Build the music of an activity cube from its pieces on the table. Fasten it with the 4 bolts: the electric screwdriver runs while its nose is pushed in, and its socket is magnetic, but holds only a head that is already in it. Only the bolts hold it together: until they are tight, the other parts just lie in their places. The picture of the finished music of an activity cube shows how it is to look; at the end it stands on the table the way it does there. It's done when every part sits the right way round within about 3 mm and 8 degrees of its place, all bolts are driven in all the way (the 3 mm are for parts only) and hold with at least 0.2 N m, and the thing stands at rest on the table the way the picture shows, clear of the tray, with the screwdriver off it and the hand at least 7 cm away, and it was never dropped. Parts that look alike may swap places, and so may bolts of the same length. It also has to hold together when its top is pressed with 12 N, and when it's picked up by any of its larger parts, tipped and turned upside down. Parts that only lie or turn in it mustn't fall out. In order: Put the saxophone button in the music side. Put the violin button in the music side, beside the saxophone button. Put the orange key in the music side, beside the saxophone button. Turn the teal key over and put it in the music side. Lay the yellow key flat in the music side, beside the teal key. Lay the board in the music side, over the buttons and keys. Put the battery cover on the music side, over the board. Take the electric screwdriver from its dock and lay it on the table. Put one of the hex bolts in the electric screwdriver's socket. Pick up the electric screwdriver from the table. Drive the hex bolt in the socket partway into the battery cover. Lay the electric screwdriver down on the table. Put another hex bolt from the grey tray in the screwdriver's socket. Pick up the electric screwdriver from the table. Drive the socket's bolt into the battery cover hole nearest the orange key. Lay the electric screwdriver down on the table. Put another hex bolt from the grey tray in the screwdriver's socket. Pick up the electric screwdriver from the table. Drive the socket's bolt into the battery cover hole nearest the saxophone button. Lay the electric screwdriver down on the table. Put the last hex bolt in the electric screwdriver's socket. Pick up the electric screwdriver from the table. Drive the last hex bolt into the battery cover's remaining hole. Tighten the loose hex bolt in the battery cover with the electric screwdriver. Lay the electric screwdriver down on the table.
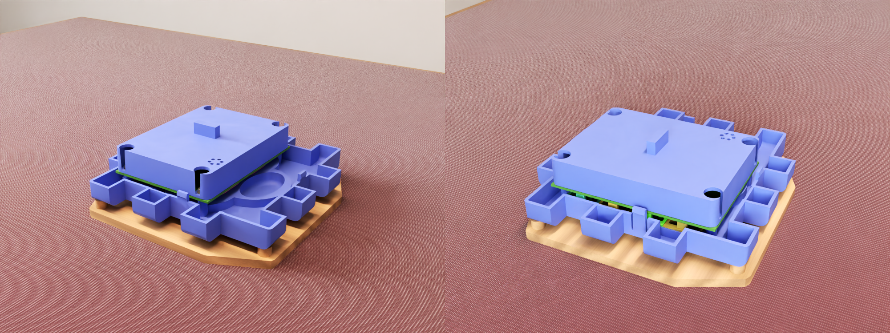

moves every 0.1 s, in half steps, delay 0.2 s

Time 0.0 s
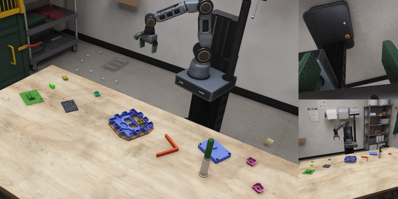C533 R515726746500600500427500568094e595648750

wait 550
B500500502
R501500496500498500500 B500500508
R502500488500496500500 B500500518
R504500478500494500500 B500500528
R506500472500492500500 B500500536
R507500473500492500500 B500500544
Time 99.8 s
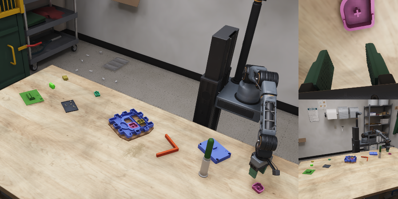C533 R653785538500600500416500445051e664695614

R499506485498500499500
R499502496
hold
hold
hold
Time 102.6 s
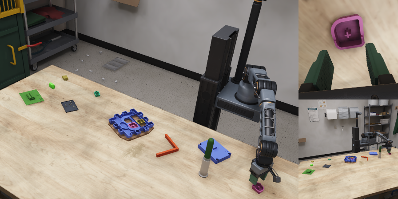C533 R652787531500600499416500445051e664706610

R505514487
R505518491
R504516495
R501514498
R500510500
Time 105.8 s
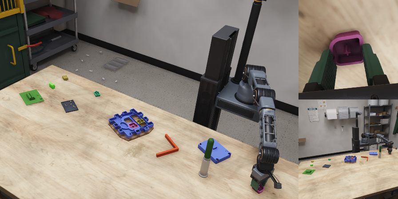C533 R654793528500600500417500445042e664717608

R498480499
R497474501500504500500
R498474506500512500500
R494478511500524500500
R491482518500538500500
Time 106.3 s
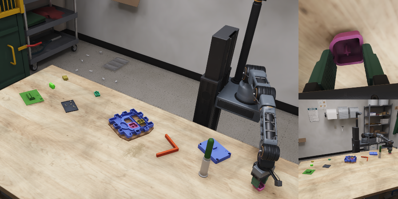C533 R653788528500600500415500447042e664714608

R487486525500552500500
R484490528500562500500
R483492530500566500500
R482492532500566500500
R484490533502568501500
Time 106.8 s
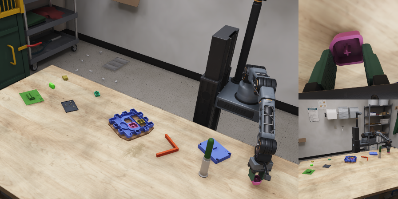C533 R651784533500600500402500483042e663703611

R484492533502568501500
R482492532500568500500
R483492530500568500500
R483492530500570500500
R483492530501568503500
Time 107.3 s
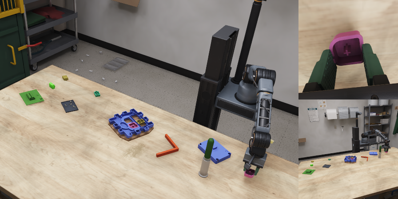C533 R645782542500600500414500550042e661693615

R483492530502568501500
R485492531500568500500
R484492533500568500500
R482492532499566502500
R480492531500566500500
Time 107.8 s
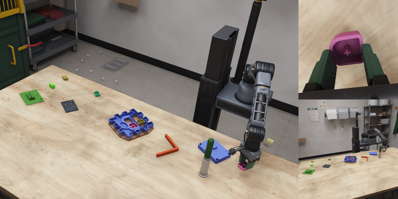C533 R642780550500600501456499590042e659686620

R483492530500568500500
R485492531502568501500
R483492530501568503500
R482492532499568502500
R482492532500568500500
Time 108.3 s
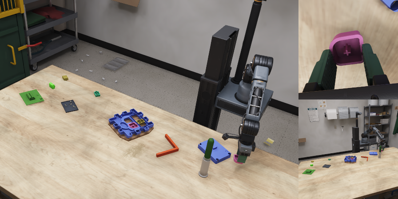C533 R636778559500600501524499597042e657679624

R485494531500566500500
R486494527500560500500
R488494521500550500500
R490496516500534500500
R495498509502520501500
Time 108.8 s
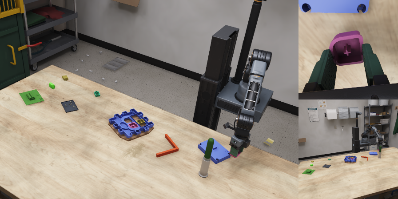C533 R632776566500600501571499570042e655674629

R497498503
hold
R500500500
hold
hold
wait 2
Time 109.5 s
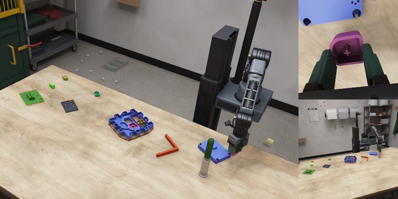C533 R631776569500600501582499557042e654673630

hold
B497500500
B492500500
R499500502498500499500 B484500500
B477500500
B470500501
B464500501
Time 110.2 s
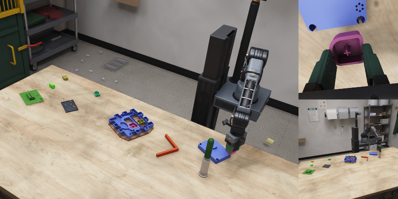C533 R628776570500600501582499557042e651673632

R500498500 B458500501
B452500501
B446500501
B441500500
R497500501 B438500500
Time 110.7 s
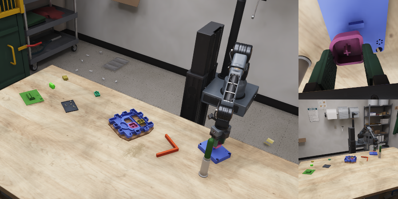C533 R608776582500600501582499557042e634673643

B434500500
B431500500
B430500500
B428500500
B427500500
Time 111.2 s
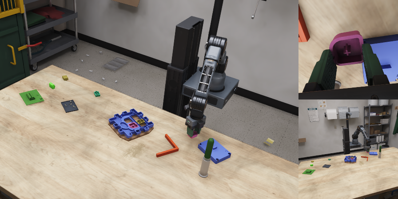C533 R578776601500600501582499557042e604673661

R500500500 B427500500
B428500500
B430500500
B432500500
B435500500
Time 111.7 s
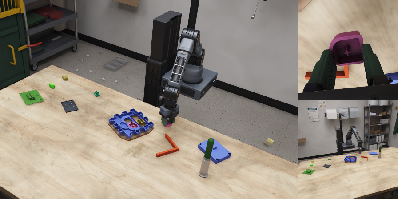C533 R544776620500600501582499557042e571673681

B438500500
B442500500
B448500500
B454500500
B460500500
